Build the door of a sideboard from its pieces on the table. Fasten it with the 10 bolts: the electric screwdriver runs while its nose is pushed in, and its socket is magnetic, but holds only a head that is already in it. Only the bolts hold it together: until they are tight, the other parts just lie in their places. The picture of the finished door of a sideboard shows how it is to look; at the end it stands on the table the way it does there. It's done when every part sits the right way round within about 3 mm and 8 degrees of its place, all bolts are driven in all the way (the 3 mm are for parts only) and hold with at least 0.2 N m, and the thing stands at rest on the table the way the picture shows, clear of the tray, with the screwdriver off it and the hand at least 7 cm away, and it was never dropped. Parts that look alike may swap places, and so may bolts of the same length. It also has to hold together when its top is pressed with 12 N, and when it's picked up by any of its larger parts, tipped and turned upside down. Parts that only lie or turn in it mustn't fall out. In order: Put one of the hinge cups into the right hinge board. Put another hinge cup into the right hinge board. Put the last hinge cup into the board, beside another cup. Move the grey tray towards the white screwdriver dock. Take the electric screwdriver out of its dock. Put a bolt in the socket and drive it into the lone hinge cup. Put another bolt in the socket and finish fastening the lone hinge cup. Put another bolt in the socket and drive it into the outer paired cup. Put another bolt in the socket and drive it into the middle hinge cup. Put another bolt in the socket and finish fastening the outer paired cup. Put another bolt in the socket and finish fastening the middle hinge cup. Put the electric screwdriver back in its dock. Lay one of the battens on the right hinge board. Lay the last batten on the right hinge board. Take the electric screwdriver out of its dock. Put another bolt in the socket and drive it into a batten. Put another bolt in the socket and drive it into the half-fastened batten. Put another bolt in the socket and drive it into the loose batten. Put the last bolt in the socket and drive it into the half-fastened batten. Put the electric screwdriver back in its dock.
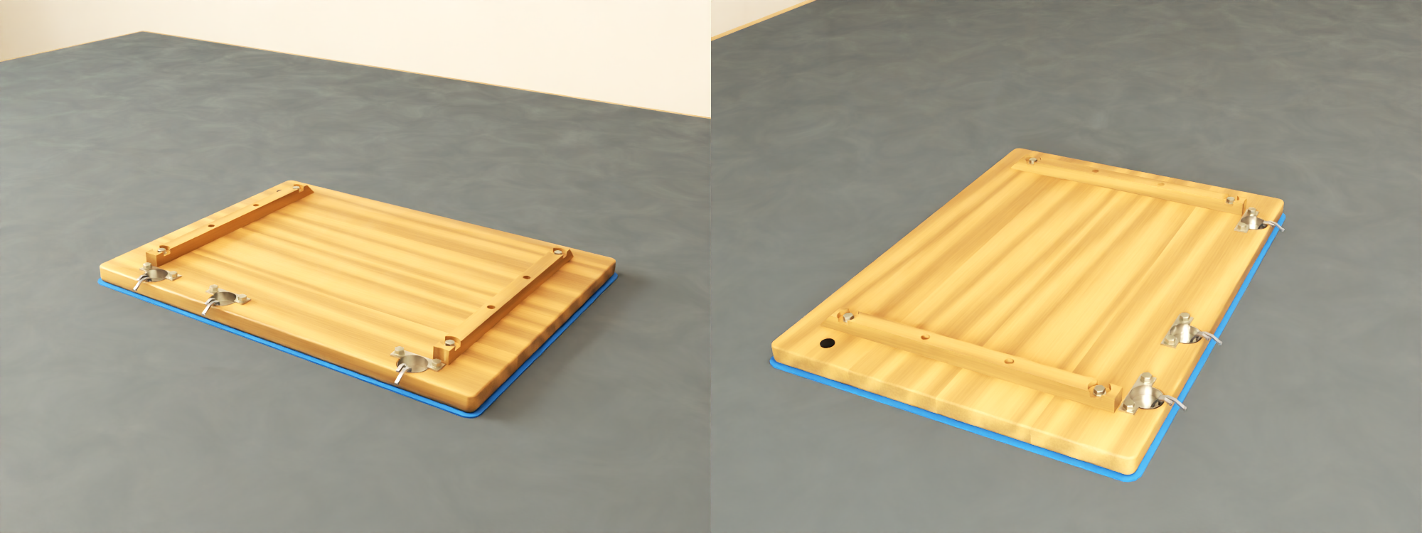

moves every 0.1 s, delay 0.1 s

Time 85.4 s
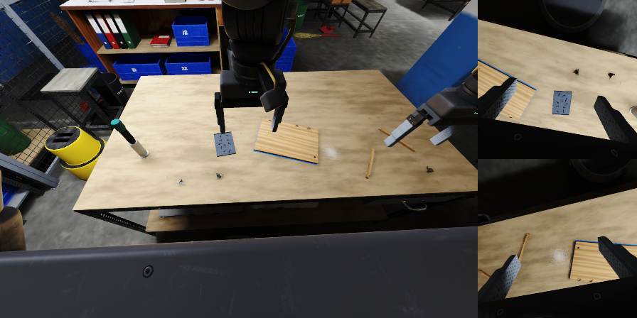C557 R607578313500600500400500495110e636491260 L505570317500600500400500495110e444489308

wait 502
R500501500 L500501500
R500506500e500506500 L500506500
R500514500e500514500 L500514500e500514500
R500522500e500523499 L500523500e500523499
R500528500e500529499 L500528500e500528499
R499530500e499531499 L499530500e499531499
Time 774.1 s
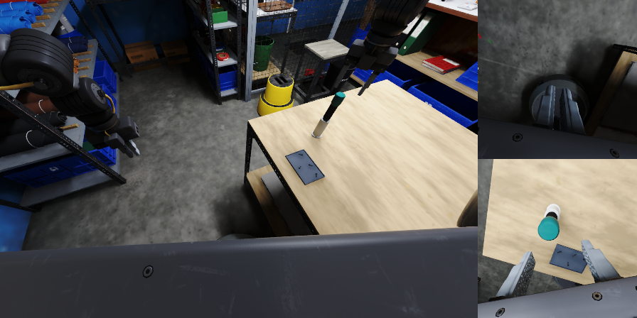C557 R592581373499600500582501443066e607504313 L412609326500600499590500543009e365520294

hold
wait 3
R500500500
hold
hold
hold
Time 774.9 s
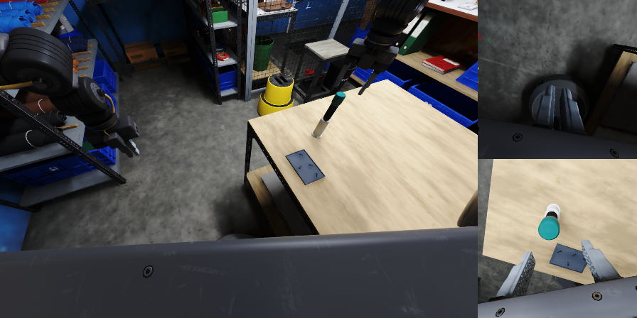C557 R592580373499600500582501443066e606503313 L412609326500600499590500543009e365520294

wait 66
R501500499 L501500501 B498500496
R505500497500501500500 L504500503500501500500 B494500488
R514500491500503500500 L510499506500503500500 B489500478
R522499486500504500500 L516498509500504500500 B484500468
R526499483500504500500 L519498511500504500500 B479501458
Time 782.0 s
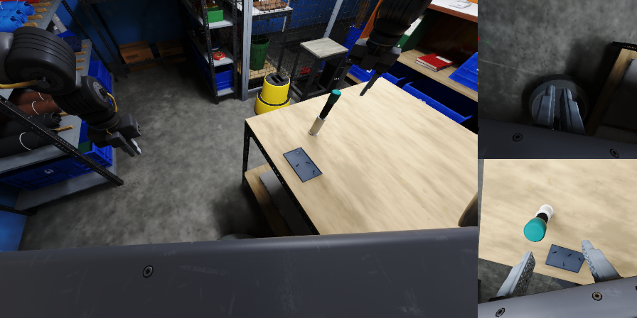C557 R595581371500600500581500441066e612503307 L415609328500600499591500540009e370519297

R526499482500505500500 L520499513500505500500 B475501448
R525500482500505500500 L519499512501505500500 B471502441
R522499484500504500500 L517499510501504500500 B468502435
R519499485500503500500 L515500509500503500500 B464502429
R516498487500503500500 L513499507500503500500 B462503426
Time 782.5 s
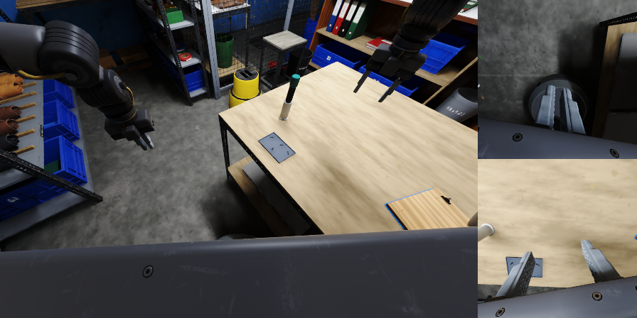C557 R606581364500600500576500435066e619504303 L422609334500600499594500534009e375519302

R514499488500503500500 L512500506500503500500 B460503419
R512499489500503500500 L511499505501503500500 B459503418
R508500493 L507500504 B458503418
R504499496 L503500502 B458503417
R501498497 L501500501 B459503417
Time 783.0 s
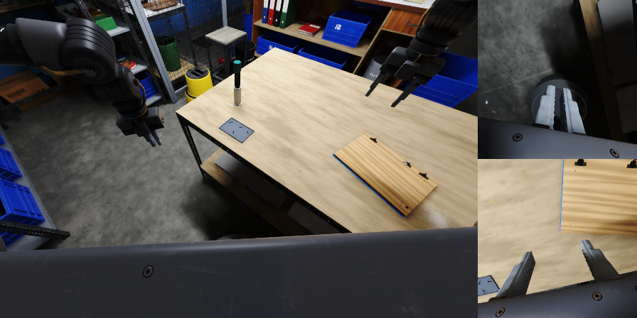C557 R612581359499600500573500432066e624505299 L428609337500600499596500530009e379519307

R499499499 L499499499 B461503422
R495500503 L496500498 B462503425
R492500506500499500500 L493500497500499500500e495497496 B465503430
R488499508500498500500 L489501495500498500500 B468502437
R484499511500497500500 L487501493500497500500 B472502445
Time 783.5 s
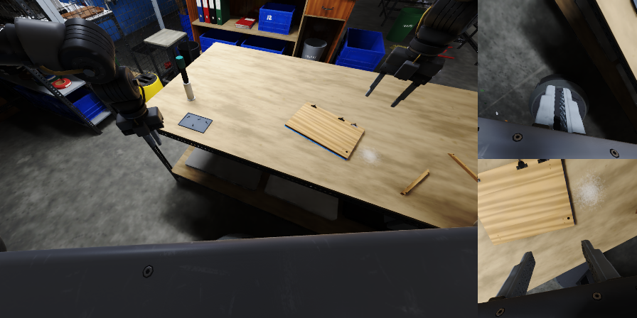C557 R612581359499600500574500432066e624505300 L427609337500600500595500530009e379519307

R480500513500496499500 L483502491500496500500 B476502453
R479499514500496499500 L483500491500496500500 B481501461
R478500516500496500500 L482500490500496500500 B485501471
R476501516500496500500 L482500489500496500500 B490501480
R476501516500496500500 L482501488500496500500 B495501489
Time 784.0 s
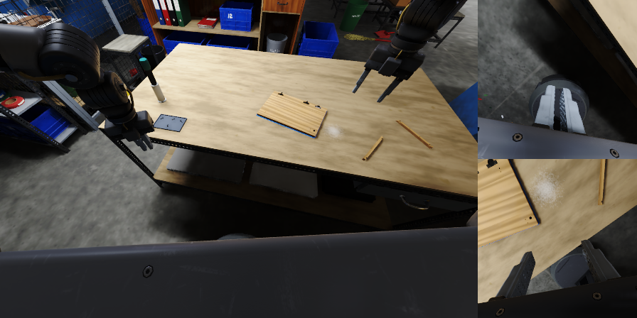C557 R603581366500600500578500437066e617504306 L420609333500600500593500536009e372519302

R477500515500496500500 L483501489499496500500 B501501492
R485500510 L489501493 B507501485
R501500501500500500500 L500501502500500500500 B515500471
R520502490500503500500e515497488 L514500511500503500500 B522500456
R532503483500505501500 L524499517500505500500 B528499445
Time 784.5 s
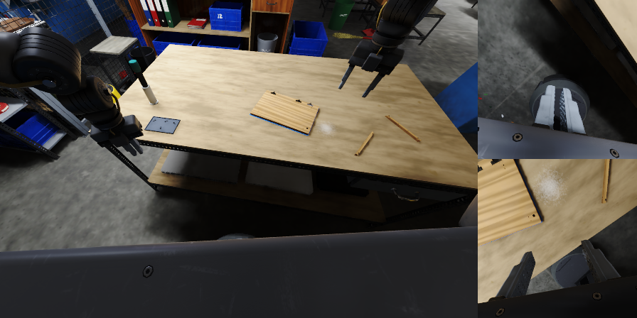C557 R597580370500600500580500440066e615504309 L416610329500600500592500540009e371520302

R532502481500506501500 L525499518499506501500 B532499435
R527501481500506500500 L521500515500505501500e522495517 B536498427
R521499482500505500500 L517500512500505500500 B540497420
R518500485500504500500 L514500510500504500500 B542497417
R514500490 L511499507500503500500 B542497418
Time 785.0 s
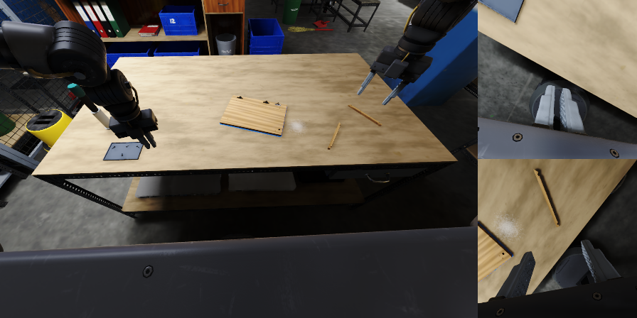C557 R609581361499600500574501433066e626505299 L425609336500600499595500531009e381519311

R508500494 L507499503 B542497417
R502500498 B540497422
R496498501 L497500497 B538497426
R491499507500499500500 L493500495500498500500 B532497437
R485500512500497500500 L488500491500496500500 B527498447
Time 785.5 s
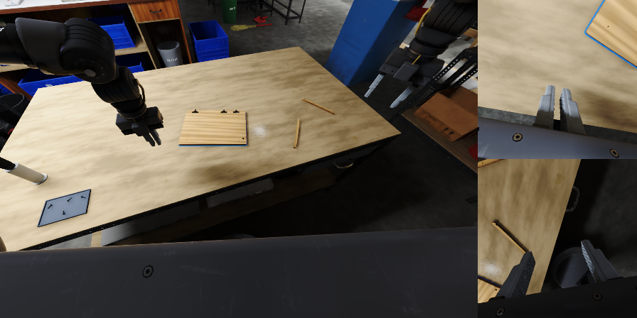C557 R611581359499600500574501432066e625505298 L427609337500600499596501529009e380519310

R479499515500495500500 L483499487501495500500 B521498460
R473498518500494499500 L478499483501495500500 B515499473
R469498520500494499500 L476500482500494499500 B507499487
R467499521500494500500 L475500481500493499500
R470498517501495500500 L478500482500494500500
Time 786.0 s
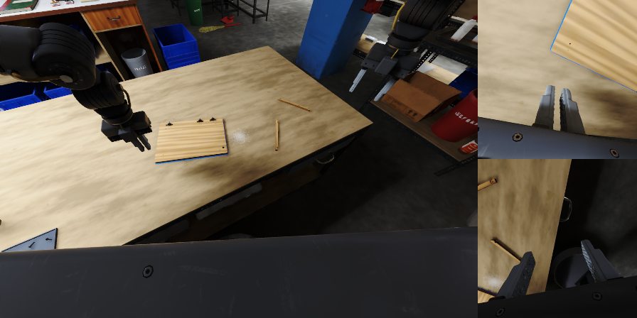C557 R599581368500600499579500439066e611504309 L417609330500600499592500538009e368520297

R479498512501496500500 L485499487500496500500
R490500507 L494499494
L499500498
R500501501
hold
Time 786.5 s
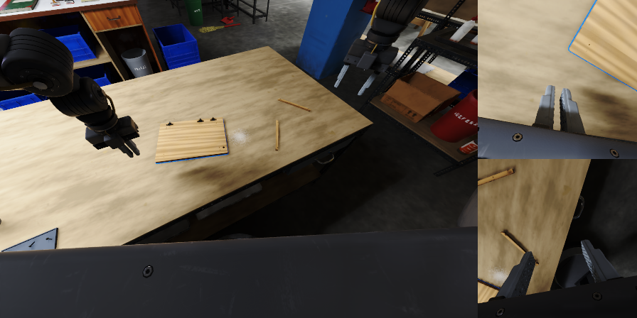C557 R592581373500600500582500443066e607504313 L412609326500600499590500543009e365521294

hold
hold
hold
B500500500
hold
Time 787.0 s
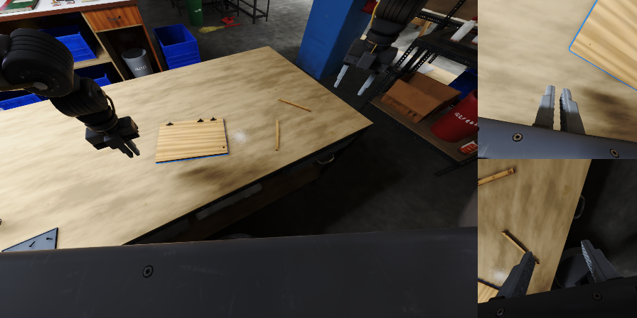C557 R592581373500600500582500443066e607504313 L412609326500600499590500543009e365521294

hold
hold
hold
R500500500
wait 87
R499500500500501500478
R497502501500505500500
R493506502500511500500e496500503
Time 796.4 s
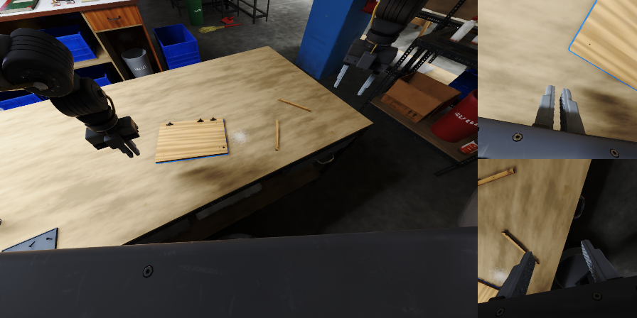C557 R591581373500600500581500442054e606505313 L412609326500600499590500543009e365521294

R487511504500519500500
R482515506500526500500
R478519508500534500500
R475522509500539500500e487516514
R472524510500542500500e483512514
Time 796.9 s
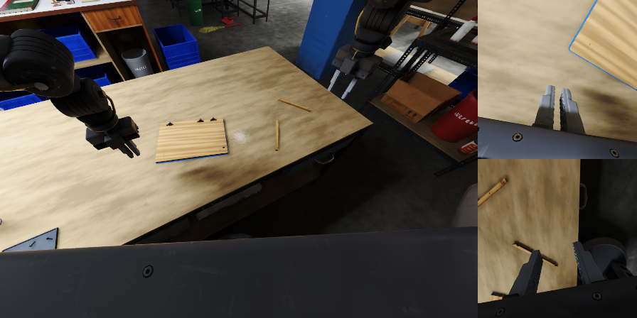C557 R585587376500600500556500417044e604508317 L412609326500600499590500543009e365521294

R472523509500542500500
R473523509501542500500
R474525509501542500500
R475527509500542500500e481519513
R475527508500542500500
